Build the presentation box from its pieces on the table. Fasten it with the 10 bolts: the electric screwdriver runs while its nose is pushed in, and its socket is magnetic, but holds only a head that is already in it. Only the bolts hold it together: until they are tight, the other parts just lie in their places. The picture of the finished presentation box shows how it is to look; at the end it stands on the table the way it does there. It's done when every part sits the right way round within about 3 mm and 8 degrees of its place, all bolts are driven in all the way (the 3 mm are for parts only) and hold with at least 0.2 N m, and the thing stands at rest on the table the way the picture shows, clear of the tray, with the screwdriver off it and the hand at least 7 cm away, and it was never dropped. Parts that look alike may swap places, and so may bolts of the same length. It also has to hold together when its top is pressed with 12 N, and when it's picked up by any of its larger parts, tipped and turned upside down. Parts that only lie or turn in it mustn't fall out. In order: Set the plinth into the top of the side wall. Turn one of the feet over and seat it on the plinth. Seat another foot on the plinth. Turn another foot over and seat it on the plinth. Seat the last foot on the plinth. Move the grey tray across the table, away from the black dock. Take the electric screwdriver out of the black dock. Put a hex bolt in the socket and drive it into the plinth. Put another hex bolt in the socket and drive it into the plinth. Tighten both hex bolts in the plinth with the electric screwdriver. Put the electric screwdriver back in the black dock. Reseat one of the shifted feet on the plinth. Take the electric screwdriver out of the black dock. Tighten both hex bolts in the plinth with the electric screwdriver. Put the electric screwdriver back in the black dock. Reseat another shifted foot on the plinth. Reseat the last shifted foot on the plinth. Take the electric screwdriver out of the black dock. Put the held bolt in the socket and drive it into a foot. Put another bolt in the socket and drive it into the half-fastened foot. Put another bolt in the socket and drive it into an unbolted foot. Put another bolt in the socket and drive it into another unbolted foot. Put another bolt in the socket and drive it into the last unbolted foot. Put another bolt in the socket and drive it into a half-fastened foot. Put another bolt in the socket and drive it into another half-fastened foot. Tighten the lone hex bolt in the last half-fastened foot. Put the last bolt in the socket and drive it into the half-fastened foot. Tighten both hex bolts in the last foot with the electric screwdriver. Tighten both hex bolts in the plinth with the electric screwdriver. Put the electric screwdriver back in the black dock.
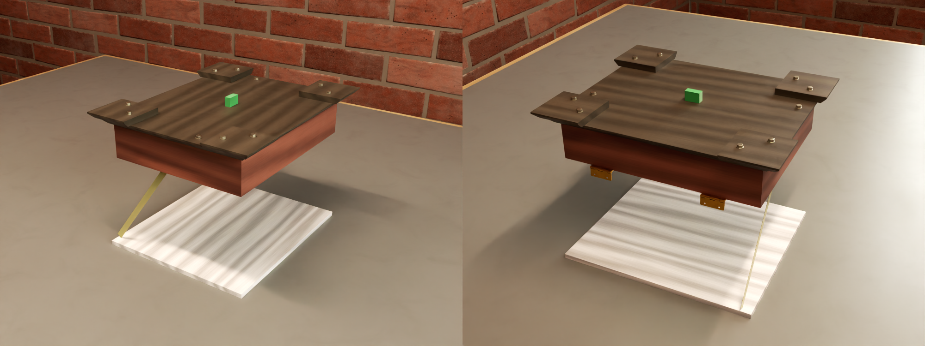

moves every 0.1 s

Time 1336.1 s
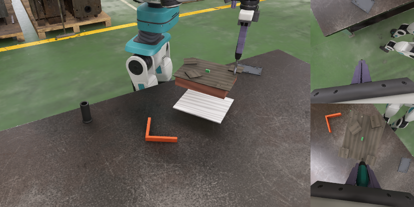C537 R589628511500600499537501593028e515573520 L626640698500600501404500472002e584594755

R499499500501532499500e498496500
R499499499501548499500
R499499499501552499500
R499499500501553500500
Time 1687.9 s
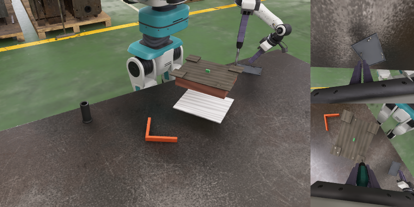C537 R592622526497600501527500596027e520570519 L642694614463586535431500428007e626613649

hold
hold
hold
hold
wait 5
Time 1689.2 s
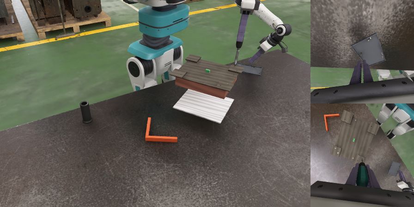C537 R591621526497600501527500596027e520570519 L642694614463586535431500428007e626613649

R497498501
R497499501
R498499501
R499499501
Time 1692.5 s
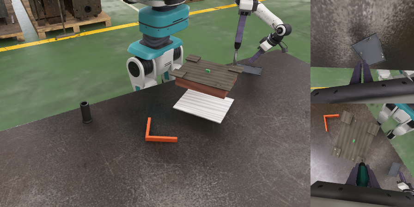C537 R590622526498600501527500596027e518571518 L642694614463586535431500428007e626613649

hold
hold
hold
hold
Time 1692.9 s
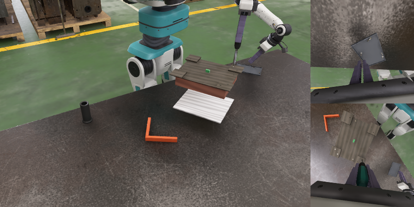C537 R590622526497600501527500596027e518571518 L642694614463586535431500428007e626613649

L500500500500500499500
R500500500 L501501500498499497500
R500502500 L503502500497497494493
R500505501 L506503500494493490500
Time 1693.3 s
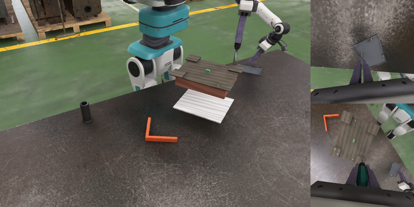C537 R590623526497600501527500596027e518571518 L643695614469590530434502425007e627612653

R500506501 L508504499491490486500
R500505501500499500500 L508504499490489484500
R500506500500498500500 L508504499489489484500
R500506500501498500500 L508504499488489485500
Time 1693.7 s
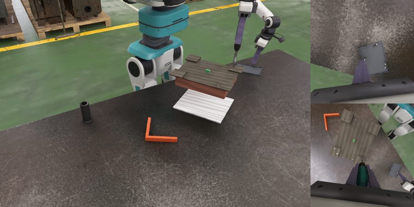C537 R590624526498600500525500597027e518572517 L647697614488599512448504415000e628610671

R500505499501497500500 L508504498489490487500
R500505500500497500500 L506505499492493492500
R501505500500497500500 L504507499495496495500
R501505500500496500500 L502507500
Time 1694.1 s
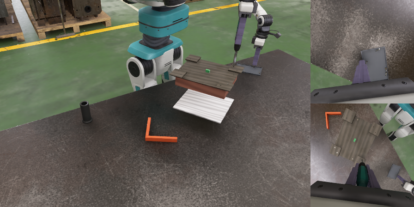C537 R590625526497600500521500598027e518572517 L649699613500600500456500410000e627610681

R500505499500496500500 L500506500499499500500
R500505499501497500500 L500504500
R500505499501497500500 L500502499
R500505500500497500500 L499501497
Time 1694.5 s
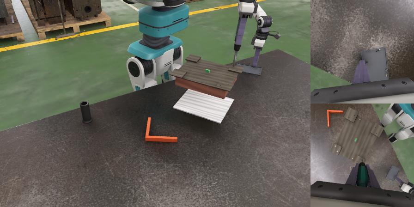C537 R590625526497600501516500599027e518572517 L649701613500600500457500410000e627610681

R500505500500497500500 L498500496
R500504500500497500500 L498499495
R500505500500497500500 L498499495
R500504499500497500500 L498500495
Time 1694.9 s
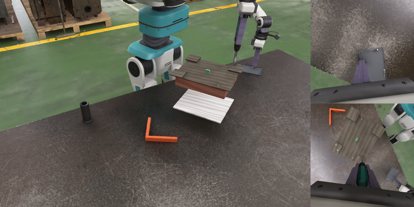C537 R590625526498600500511500599027e518572517 L648700611500600500457500410000e627611680

L498500495
L499499496
L499497497
L499493498501501500500
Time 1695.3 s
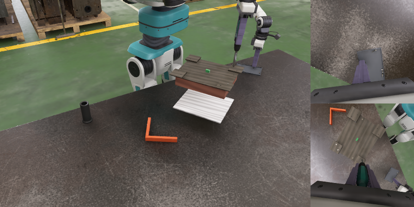C537 R590625526498600500510500599027e518572517 L647699610500600500457500410000e627611679

L500490500501503500514
L499491501503508501509
L498493502505513502500
L497496503506518503500
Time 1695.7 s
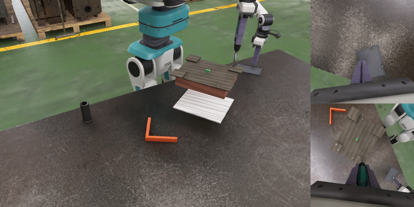C537 R590625526498600500510500599027e518572517 L647695610498600505444503418008e628610677

L497499503507521504500e503496486
L497500503507522504500
L497500503507522505500
L498500503507521506500
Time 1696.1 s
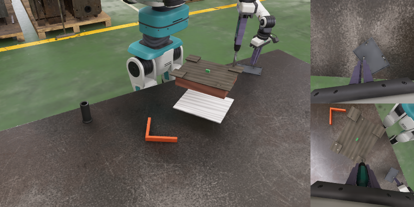C537 R590625526498600500510500599027e518572517 L645695612495598517419506442008e629609671

L498499503507521506500
L497499503506521507500
R500502500 L497499503506519507500
R500501500 L499499502504514505500
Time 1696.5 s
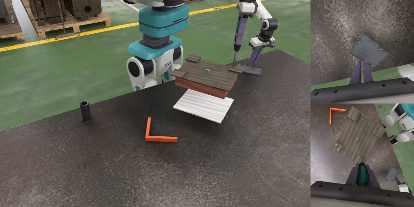C537 R590625526498600500510500599027e518572517 L644695613492596528405501469008e629609664

R500500500 L499500501502508503500
R500500500 L499501501501504501500
hold
R500500501
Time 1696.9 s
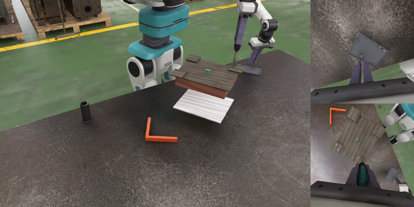C537 R590625526497600500510500599027e518572517 L644695614492595530403500474008e629609663

hold
hold
hold
L500500500
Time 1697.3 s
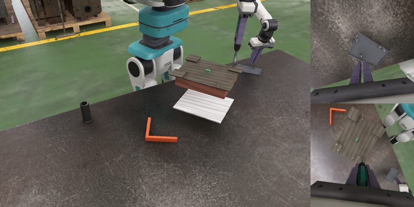C537 R590625526497600500510500599027e518572517 L644695613492595530403500474008e629609663

R501500500
hold
hold
hold
